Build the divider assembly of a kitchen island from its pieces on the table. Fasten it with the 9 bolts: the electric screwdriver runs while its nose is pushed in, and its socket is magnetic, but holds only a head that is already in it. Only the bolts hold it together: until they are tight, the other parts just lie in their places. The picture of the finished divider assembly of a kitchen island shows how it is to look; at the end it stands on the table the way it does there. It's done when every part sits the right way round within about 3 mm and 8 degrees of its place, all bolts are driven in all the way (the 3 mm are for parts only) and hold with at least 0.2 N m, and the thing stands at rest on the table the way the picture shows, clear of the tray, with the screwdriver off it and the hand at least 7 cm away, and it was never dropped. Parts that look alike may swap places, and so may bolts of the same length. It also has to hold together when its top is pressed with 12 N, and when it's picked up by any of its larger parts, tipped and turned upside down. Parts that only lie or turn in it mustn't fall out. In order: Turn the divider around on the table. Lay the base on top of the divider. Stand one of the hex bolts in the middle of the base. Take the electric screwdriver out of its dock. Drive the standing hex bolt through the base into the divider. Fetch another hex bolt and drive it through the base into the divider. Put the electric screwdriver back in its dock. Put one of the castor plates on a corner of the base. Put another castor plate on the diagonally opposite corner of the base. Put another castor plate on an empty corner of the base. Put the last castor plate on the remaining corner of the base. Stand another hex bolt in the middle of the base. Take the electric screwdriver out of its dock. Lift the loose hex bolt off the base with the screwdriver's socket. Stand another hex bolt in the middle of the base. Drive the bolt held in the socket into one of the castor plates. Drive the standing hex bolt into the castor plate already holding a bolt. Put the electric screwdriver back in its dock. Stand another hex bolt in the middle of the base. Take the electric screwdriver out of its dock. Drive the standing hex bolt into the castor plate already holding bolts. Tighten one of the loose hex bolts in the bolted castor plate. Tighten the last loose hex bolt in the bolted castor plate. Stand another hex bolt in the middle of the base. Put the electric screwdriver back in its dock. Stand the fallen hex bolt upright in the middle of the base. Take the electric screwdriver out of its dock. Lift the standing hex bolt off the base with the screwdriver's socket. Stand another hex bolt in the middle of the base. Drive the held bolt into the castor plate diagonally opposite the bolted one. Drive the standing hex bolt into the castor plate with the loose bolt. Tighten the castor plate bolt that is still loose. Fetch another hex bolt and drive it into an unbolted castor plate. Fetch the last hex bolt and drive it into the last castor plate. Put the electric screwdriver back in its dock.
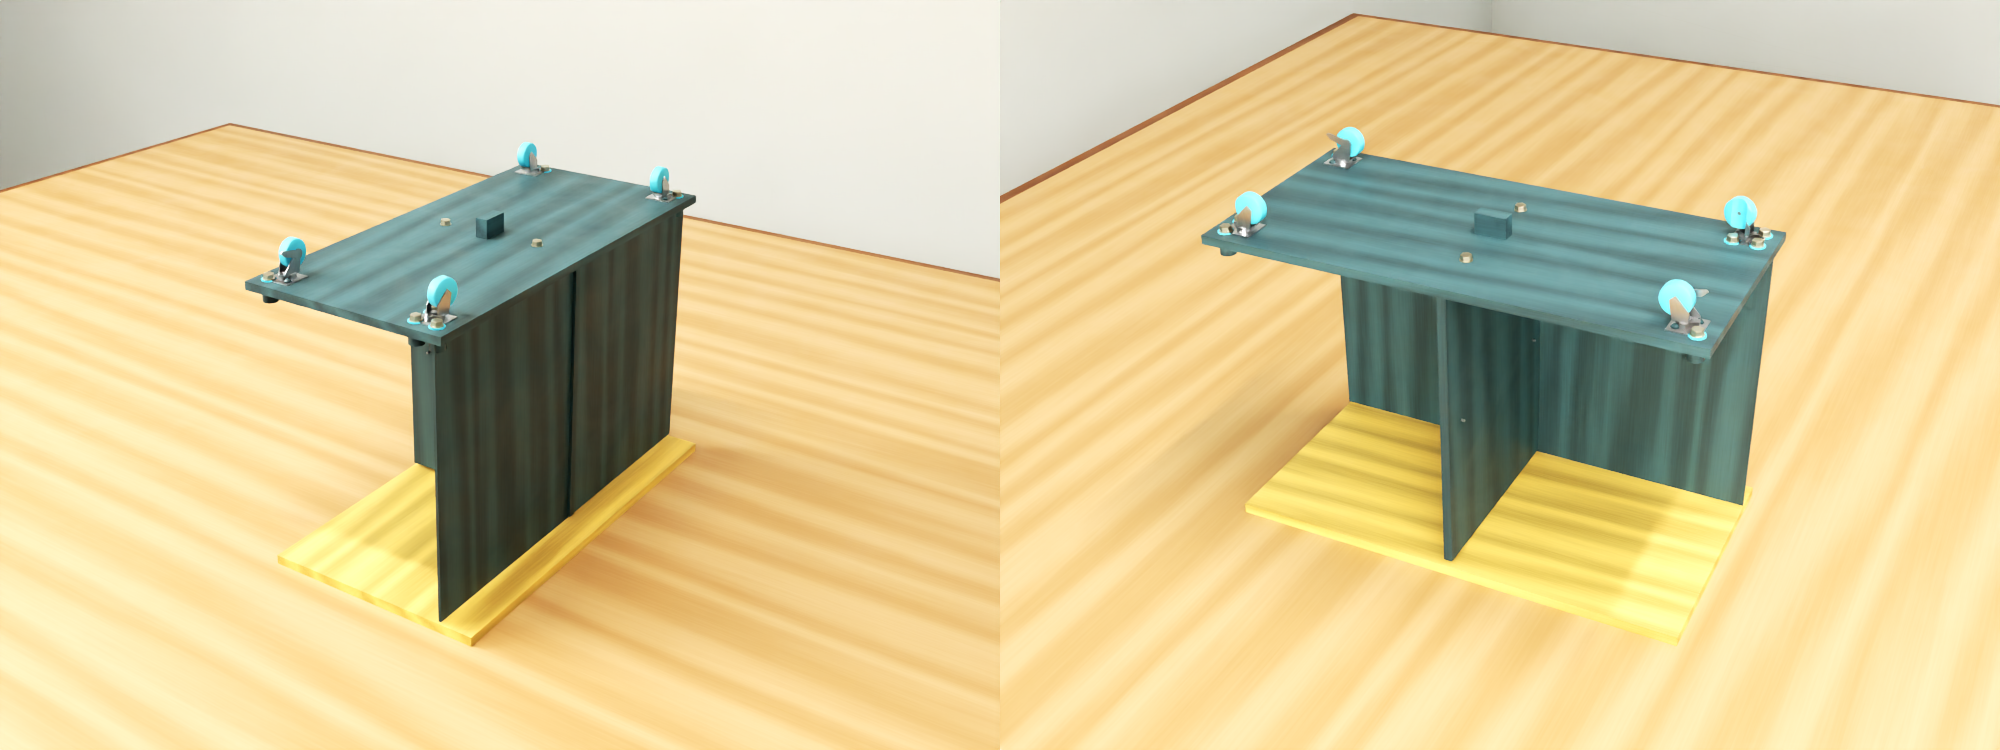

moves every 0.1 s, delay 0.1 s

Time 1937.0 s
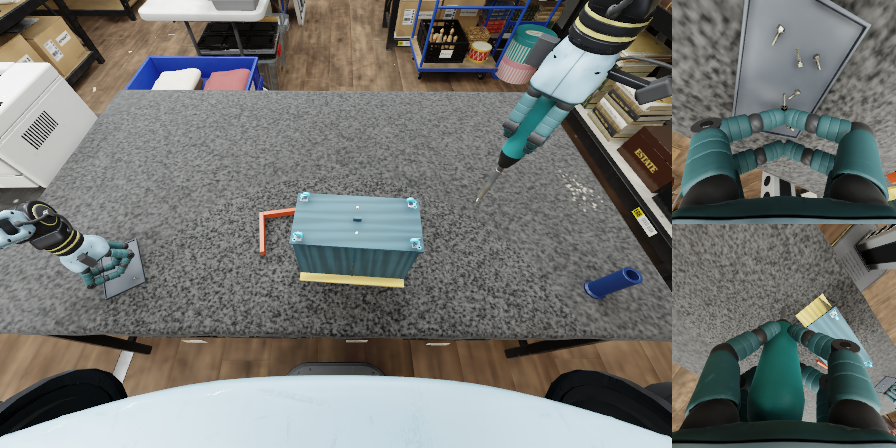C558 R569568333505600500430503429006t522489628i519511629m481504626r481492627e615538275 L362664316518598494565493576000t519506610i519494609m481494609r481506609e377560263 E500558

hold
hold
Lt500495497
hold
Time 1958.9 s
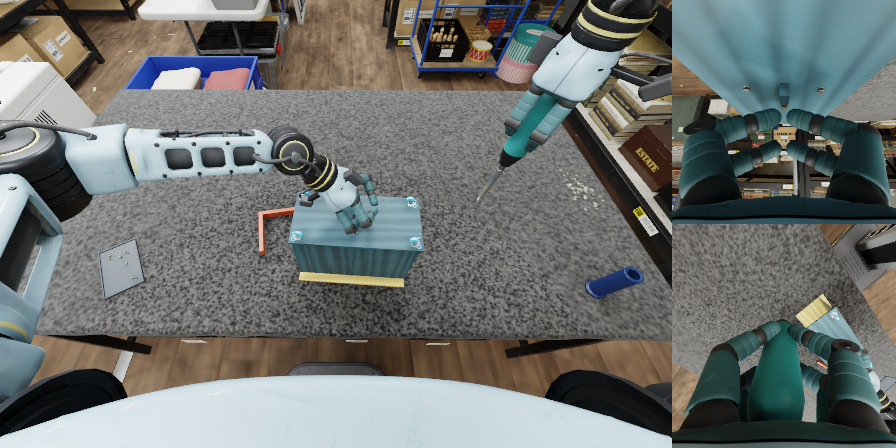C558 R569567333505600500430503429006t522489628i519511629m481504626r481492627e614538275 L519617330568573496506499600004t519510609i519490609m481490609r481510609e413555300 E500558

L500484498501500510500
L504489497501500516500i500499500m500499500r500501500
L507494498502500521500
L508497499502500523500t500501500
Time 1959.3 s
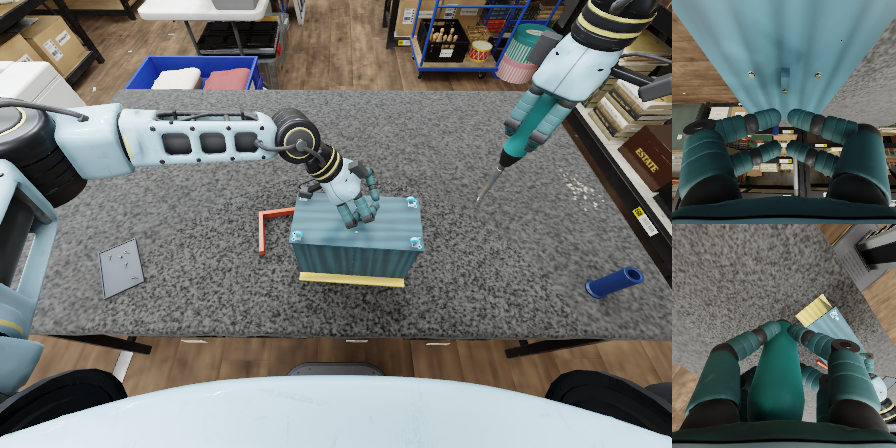C558 R569567333505600500430503429006t522489628i519511629m481504626r481492627e615538275 L519613330560580496507500600005t519511609i519490609m481490609r481510609e415549302 E500558

L508498499502500524500m500499500r500501500
L508498498502500524500i500499500
L508498498502500524500
L508499498502500523500t500501500m500499500r500501500
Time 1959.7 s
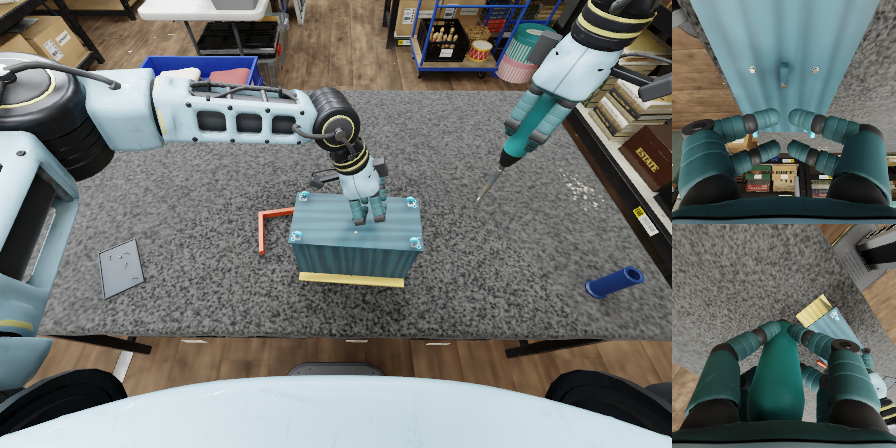C558 R569567333505600500430503429006t522489628i519511629m481504626r481492627e614538275 L520613330537593498507500600006t519511609i519489610m481489609r481511609e427541305 E500558

L508499498502500520500
L506499497502500516500
hold
L500499498
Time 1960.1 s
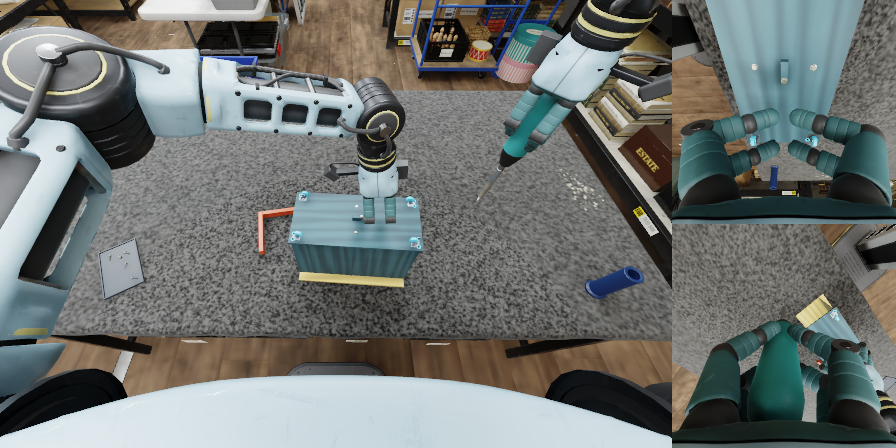C558 R569567333505600500430503429006t522489628i519511629m481504626r481492627e614538275 L521613329517599499507500600008t519512609i519488610m481488609r481512609e441537305 E500558

hold
hold
hold
hold
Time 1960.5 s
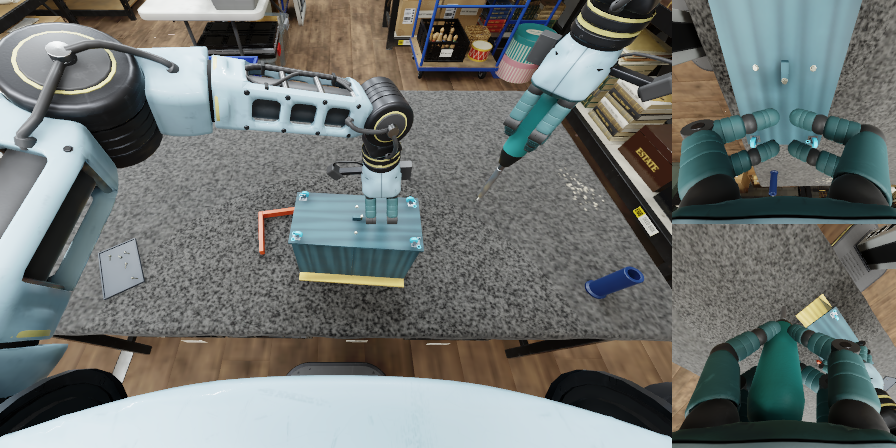C558 R569567333505600500430503429006t522489628i519511629m481504626r481492627e614538275 L522613329514599500507499600008t519512609i519488610m481488609r481512609e444536305 E500558

hold
hold
hold
hold
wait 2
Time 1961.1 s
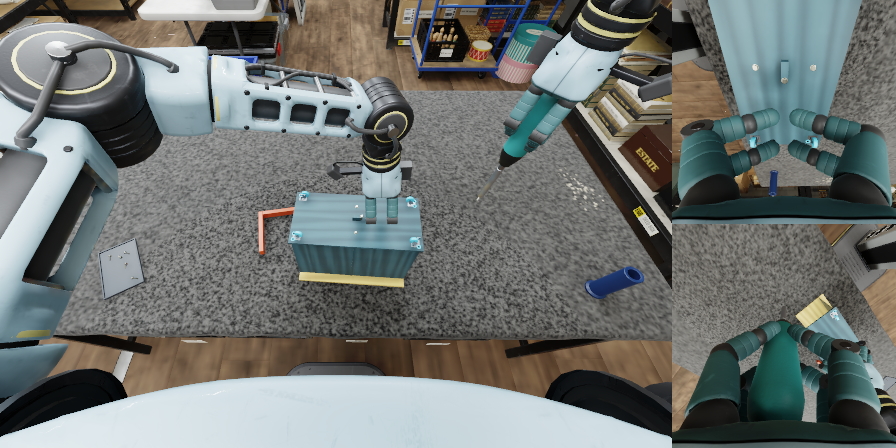C558 R569567333505600500430503429006t522489628i519511629m481504626r481492627e614538275 L522613329514599500507499600008t519512609i519488610m481488609r481512609e444536305 E500558

hold
hold
hold
hold
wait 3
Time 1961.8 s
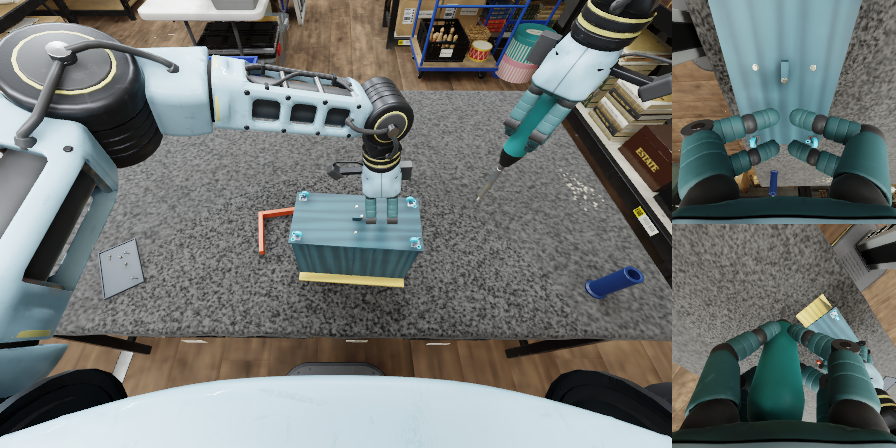C558 R569567333505600500430503429006t522489628i519511629m481504626r481492627e614538275 L522613329514599500507499600008t519512609i519488610m481488609r481512609e444536305 E500558

hold
hold
hold
hold
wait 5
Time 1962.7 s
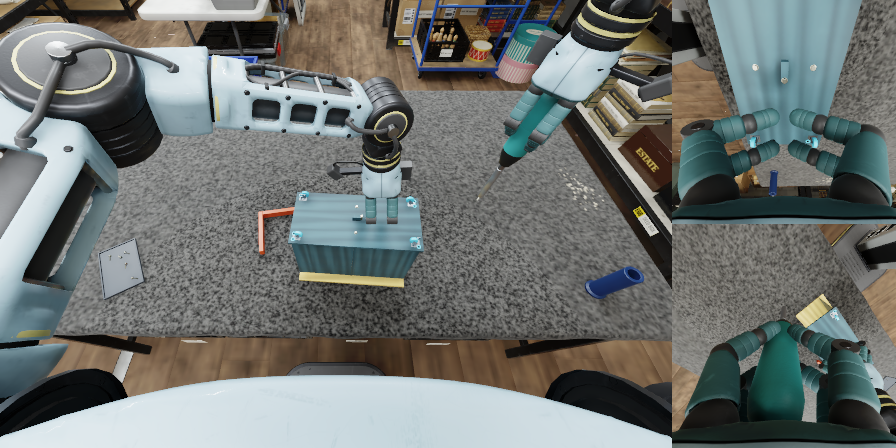C558 R569567333505600500430503429006t522489628i519511629m481504626r481492627e614538275 L522613329514599500507499600008t519512609i519488610m481488609r481512609e443536305 E500558

hold
hold
hold
hold
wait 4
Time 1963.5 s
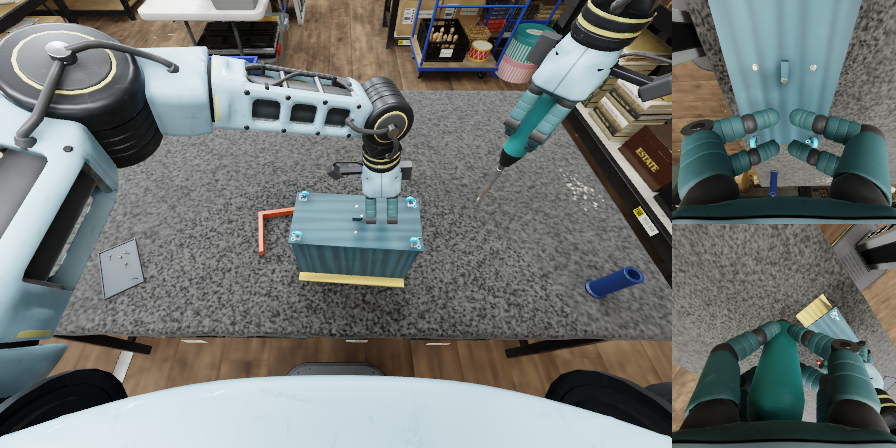C558 R569567333505600500430503429006t522489628i519511629m481504626r481492627e614538275 L522613329514599500507499600008t519512609i519488610m481488609r481512609e443536305 E500558

hold
hold
hold
hold
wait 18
